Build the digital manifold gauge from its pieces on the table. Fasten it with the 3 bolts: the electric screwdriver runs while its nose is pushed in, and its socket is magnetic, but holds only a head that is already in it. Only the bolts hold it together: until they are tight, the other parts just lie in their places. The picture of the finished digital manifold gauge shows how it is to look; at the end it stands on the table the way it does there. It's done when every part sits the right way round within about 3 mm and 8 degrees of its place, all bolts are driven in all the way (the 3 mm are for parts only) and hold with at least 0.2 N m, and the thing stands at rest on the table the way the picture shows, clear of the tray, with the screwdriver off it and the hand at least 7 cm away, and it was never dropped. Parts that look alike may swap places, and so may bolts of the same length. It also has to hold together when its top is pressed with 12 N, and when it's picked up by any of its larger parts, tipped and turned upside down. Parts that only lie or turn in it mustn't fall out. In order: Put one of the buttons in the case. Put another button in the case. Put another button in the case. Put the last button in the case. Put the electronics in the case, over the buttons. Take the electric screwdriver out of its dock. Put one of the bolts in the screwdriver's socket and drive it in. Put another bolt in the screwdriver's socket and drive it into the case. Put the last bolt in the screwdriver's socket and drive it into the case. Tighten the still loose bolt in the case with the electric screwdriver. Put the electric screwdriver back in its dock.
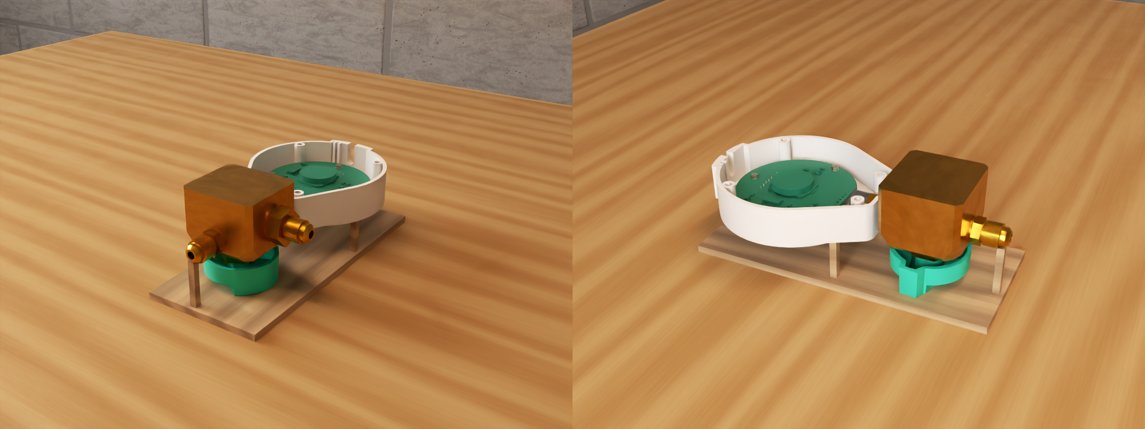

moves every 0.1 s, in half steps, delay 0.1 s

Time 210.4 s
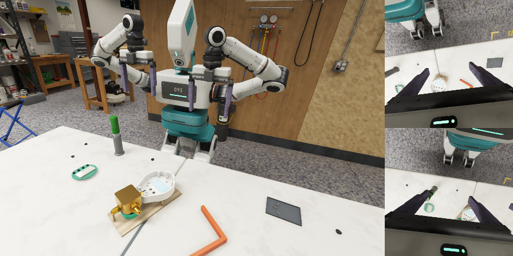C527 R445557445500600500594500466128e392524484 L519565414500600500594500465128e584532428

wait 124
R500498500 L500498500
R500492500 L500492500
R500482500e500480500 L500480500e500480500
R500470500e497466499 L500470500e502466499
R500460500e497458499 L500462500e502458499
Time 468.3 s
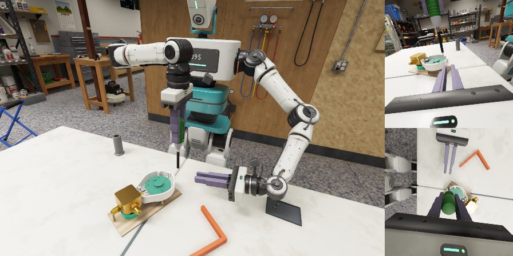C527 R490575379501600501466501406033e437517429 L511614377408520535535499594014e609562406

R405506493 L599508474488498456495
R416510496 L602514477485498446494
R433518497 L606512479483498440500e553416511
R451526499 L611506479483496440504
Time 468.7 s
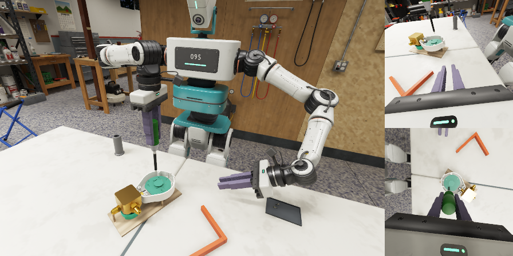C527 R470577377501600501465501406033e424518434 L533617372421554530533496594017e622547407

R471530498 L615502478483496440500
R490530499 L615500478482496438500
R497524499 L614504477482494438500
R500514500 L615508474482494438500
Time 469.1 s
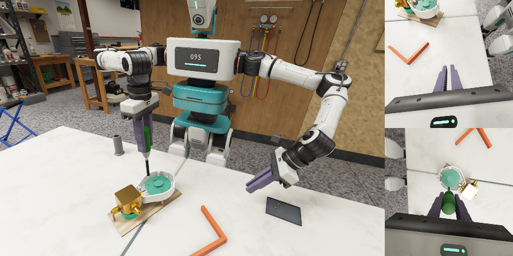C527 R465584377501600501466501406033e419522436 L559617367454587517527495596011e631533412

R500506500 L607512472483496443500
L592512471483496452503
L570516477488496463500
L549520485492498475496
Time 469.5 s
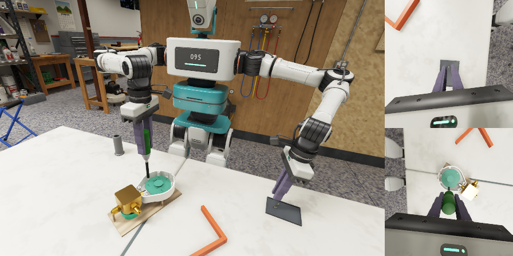C527 R465586377501600501465501406033e419523436 L581620361491599503521499598014e633530414

L526522494496498486500
L508518498
L500512500499500498500
hold
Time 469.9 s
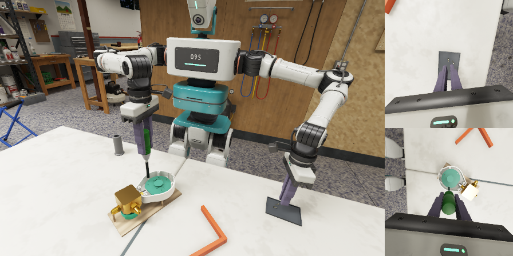C527 R465586377501600501465501406033e419523436 L586624359500600501520499598010e632531413

hold
hold
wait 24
R503500501
R504504500
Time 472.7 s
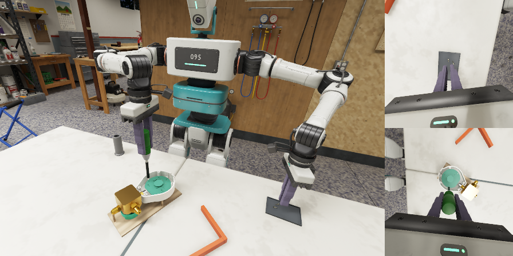C527 R465586377501600501465501406033e419523436 L585624360500600501520499598010e632531413

R503506498
R502506499
R502506499
R500504500
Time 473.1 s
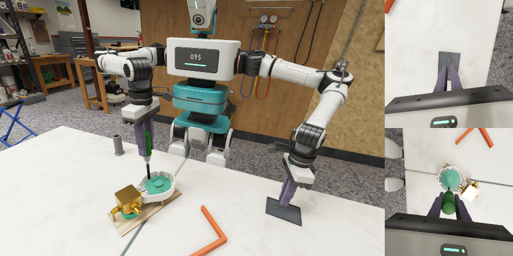C527 R465587377501600501465501406033e420524436 L585624360500600501520499598010e632531413

R500504500
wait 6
R500498500
R498496501
R496494500
hold
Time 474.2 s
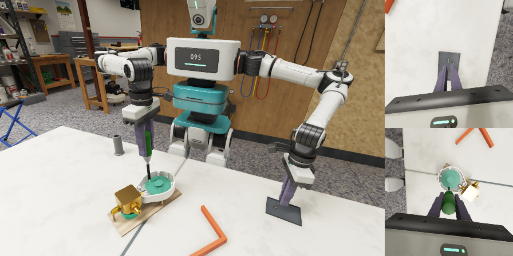C527 R466588377500600501465501406033e420524436 L585624360500600501520499598010e632531413

R500500500
R500504500
R500506500
hold
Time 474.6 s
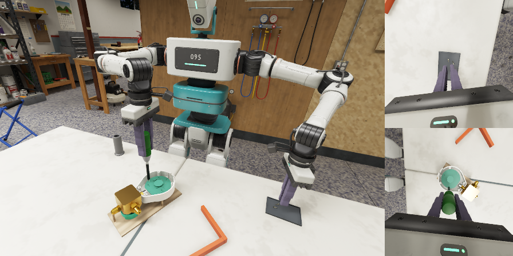C527 R465588377501600501465501406033e420524436 L585624360500600501520499598010e632531413

R500500500
hold
hold
hold
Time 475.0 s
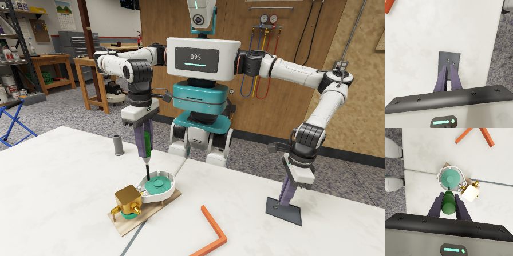C527 R465588377501600501465501406033e420524436 L585624360500600501520499598010e632531413

hold
R500502500
R500508500
R500512500
R500514500
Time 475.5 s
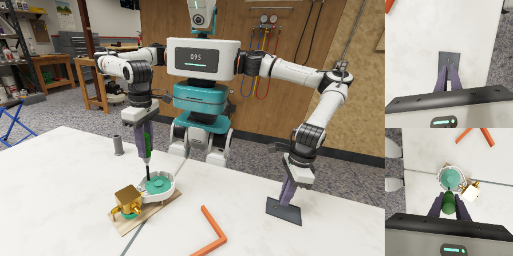C527 R465589377501600501465501406033e420525436 L585624360500600501520499598010e632531413

R498514501
hold
R499510503
R499510503
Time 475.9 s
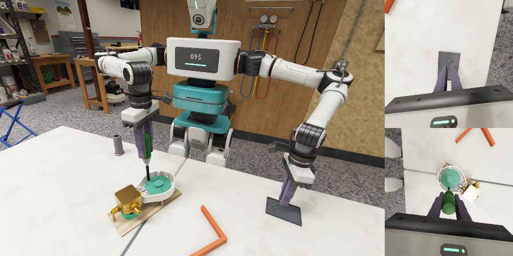C527 R465590377501600501465501406033e419525436 L586624360500600501520500598010e632531413

R498512501
R498512501
hold
hold
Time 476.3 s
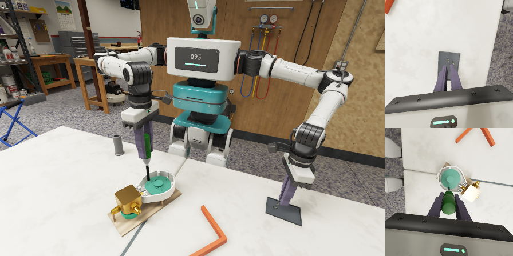C527 R465590377501600500465501406033e419525436 L586624360500600501520499598010e632531413

hold
hold
hold
hold
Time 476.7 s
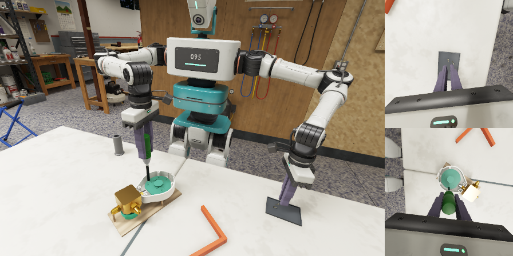C527 R465590377501600500465501406033e419525436 L586624360500600501520499598010e632531413

hold
R498512501
hold
hold
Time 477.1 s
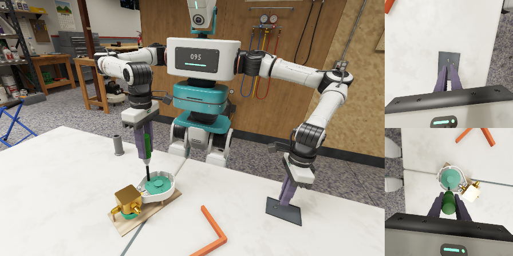C527 R465590377501600500465501406033e419525437 L586624360500600501520499598010e632531413

hold
hold
hold
hold
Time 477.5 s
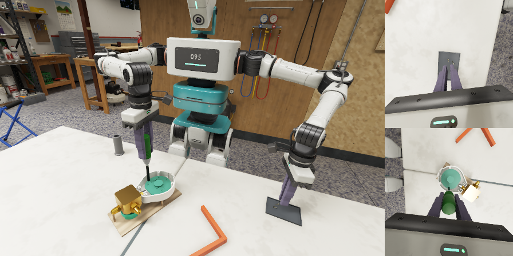C527 R465590377501600501465501406033e419525437 L586624360500600501520499598010e632531413

R498508501
R498506501
R498498501
R498490501
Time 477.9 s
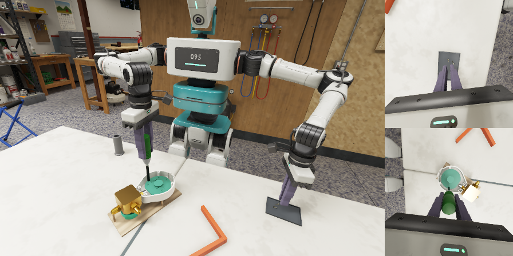C527 R465590377501600501466501406033e419525437 L586624360500600501520499598010e632531413

R498478501
R498456501
R500444500
R500448500
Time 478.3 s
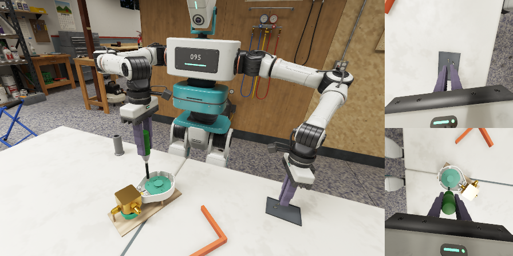C527 R464585377501600501465501406033e419523437 L585624360500600501520499598010e632531413

R500458500
R502470499
R502482499
hold
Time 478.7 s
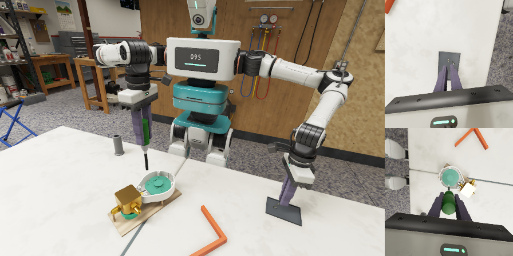C527 R464577377501600501465501406033e420518436 L585624360500600501520499598010e632531413

R500498500
hold
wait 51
L497504502e498494497
L492510502
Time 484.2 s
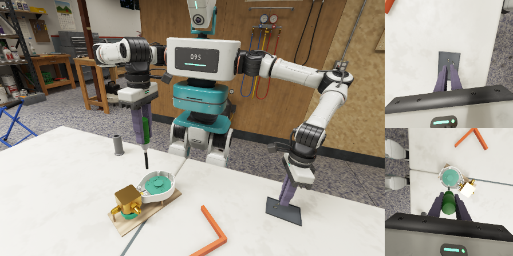C527 R465575377501600501465501406033e420518436 L585624360500600501520499598010e632531413

L485516502500498500500
L481524504500496500500
L478526506500496500500
L478528506500496500500
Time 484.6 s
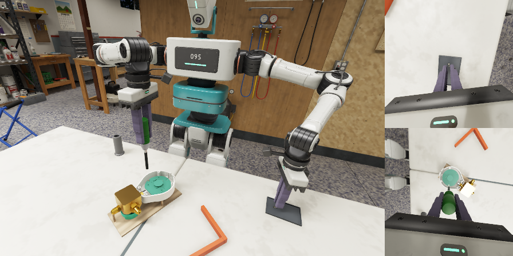C527 R465575377501600501466501406033e420518436 L582629360500600501518499598010e630531411

L484524505
L492516502
L498508501
L502506499
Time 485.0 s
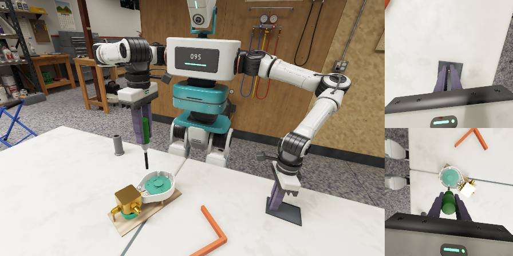C527 R465575377501600501466501406033e420518436 L579633361500600501517499599010e628534409

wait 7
L500504500
L500502500500500500497
hold
hold
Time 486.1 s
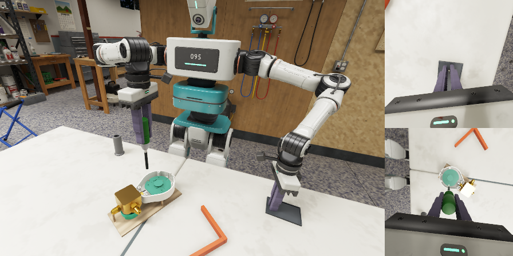C527 R465575377501600501465501406033e420518436 L579633361500600501517499599010e628534409

L500502500498500501504
L501502502500500500506
hold
hold
